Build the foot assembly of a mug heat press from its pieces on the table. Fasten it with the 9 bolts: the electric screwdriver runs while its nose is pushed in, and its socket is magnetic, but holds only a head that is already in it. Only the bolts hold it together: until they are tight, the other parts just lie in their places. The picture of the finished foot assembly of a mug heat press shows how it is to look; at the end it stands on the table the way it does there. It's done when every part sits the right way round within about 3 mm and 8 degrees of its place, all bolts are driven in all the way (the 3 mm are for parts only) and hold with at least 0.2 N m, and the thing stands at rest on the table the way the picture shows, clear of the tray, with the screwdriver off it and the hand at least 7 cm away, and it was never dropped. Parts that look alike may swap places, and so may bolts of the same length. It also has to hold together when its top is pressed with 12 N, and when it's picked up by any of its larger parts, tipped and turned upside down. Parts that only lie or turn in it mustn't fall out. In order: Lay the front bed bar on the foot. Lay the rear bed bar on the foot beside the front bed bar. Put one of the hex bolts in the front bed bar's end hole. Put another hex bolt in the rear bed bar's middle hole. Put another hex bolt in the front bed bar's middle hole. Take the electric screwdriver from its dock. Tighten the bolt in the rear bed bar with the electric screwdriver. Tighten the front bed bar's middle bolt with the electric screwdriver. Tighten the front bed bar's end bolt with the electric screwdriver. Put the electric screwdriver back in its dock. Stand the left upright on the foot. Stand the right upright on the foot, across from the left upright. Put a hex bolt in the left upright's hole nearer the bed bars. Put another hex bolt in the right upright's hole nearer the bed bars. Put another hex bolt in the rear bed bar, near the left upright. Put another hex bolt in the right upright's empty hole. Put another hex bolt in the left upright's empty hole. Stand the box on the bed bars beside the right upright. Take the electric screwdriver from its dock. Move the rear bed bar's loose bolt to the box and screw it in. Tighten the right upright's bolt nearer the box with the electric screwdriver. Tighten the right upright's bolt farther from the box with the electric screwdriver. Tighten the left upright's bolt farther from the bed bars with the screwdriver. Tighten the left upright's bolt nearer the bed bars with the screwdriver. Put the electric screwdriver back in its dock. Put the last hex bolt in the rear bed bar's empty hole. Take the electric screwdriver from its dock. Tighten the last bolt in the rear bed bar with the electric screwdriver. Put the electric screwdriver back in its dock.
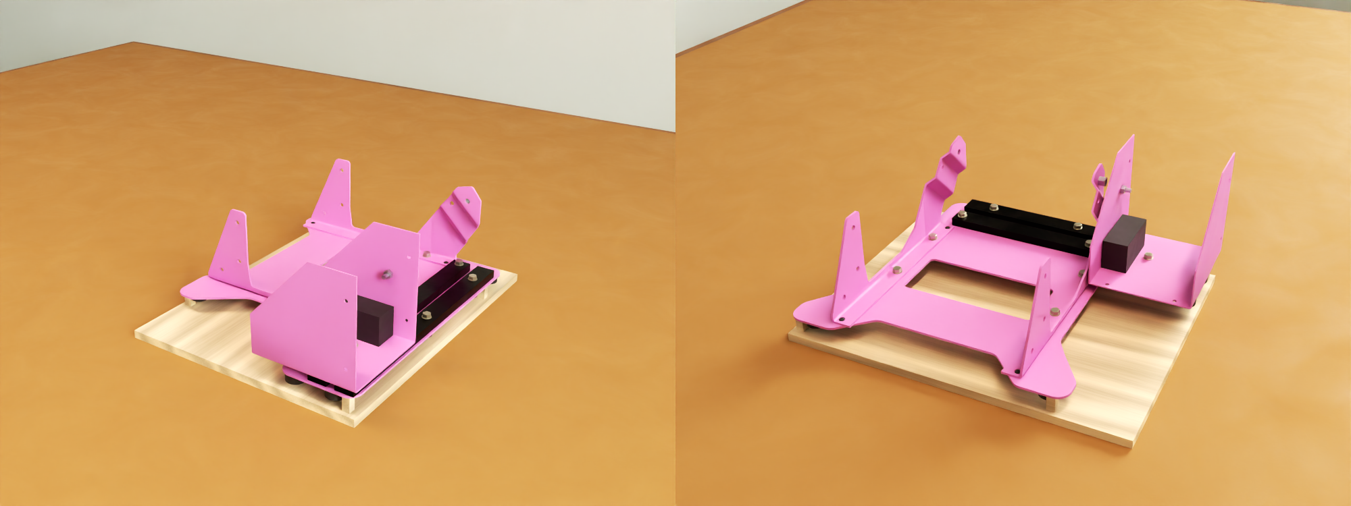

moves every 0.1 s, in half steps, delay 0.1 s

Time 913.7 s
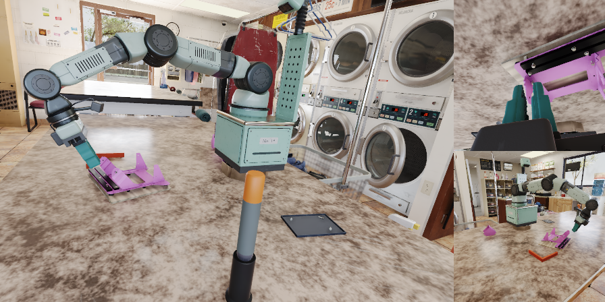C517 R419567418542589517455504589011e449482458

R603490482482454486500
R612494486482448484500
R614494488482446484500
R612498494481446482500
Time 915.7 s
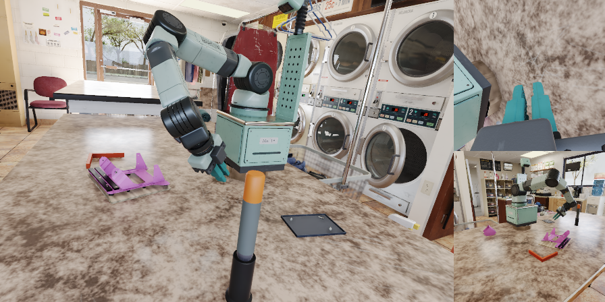C517 R509567416545575548469564430011e456474449

R558514500484452471500
R555510496484452471500
R554508495486450469500
R554508493488452468500
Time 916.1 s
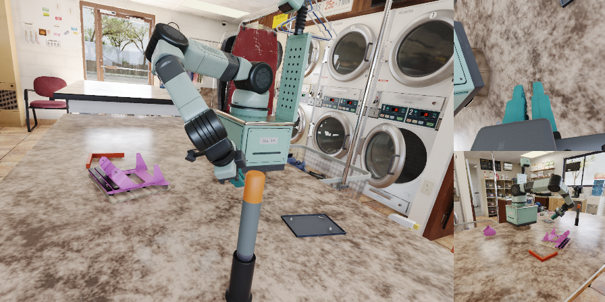C517 R521570416542571556510558419011e459484442

R555512488488452468500e528556462
R554514486488452468500
R556512484487452466500
R559512479489454466500
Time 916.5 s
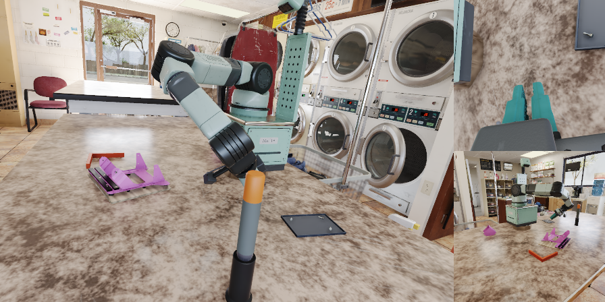C517 R533572413538567564550544425011e465495434

R562514476491452463500
R562516476491454463500
R564518478491454465500
R564522478493456465500
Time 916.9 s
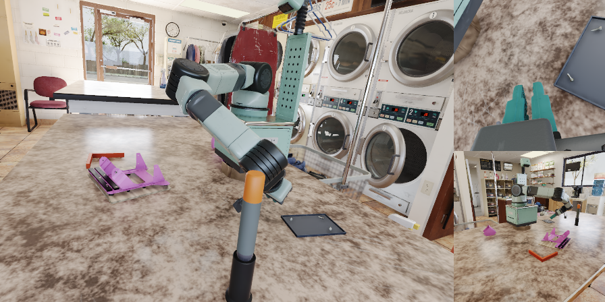C517 R545575409532562572581522445011e477505425

R562524476494460467500
R545526480496472476500
R530526486499484486500
R515518494499492494500
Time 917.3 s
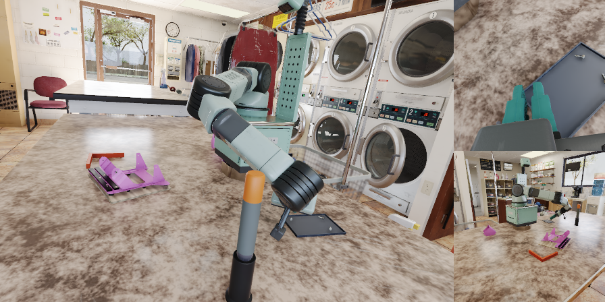C517 R556580404525559577594502467011e493514418

hold
hold
hold
hold
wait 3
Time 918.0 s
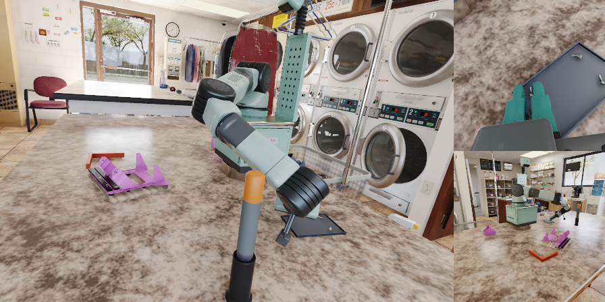C517 R558582404525559577595501469011e496516417

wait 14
R500506502
R502518510
R506526515
R506522515e496522507
R504516509
